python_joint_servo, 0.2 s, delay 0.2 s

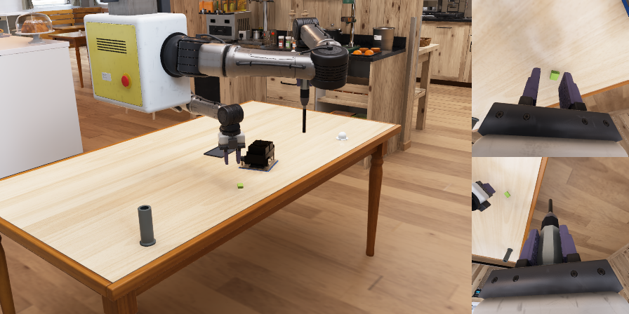R joints 80 67 -69 120 92 -102 -162, 432 -332 396, 0 0 -100, 57 -82 1, 30. L joints 51 5 -94 101 51 -90 -31, 317 -90 92, 0 -1 -100, 79 -62 0, 33. Torso joints 421. Base. Camera -911 -1308 733, 67 66 -34, 69 -72 -3
right.servo_j([1.396, 1.164, -1.208, 2.098, 1.609, -1.781, -2.829])
right.gripper.move(0.030)
left.servo_j([0.897, 0.091, -1.643, 1.761, 0.886, -1.571, -0.543])
left.gripper.move(0.033)
torso.move(0.421)
base.move(0.000, 0.000, 0.000)

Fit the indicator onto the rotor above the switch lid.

right.servo_j([1.397, 1.160, -1.207, 2.096, 1.611, -1.781, -2.827])
right.gripper.move(0.000)
left.servo_j([0.897, 0.094, -1.645, 1.765, 0.885, -1.574, -0.542])
base.move(0.002, -0.022, -0.075)
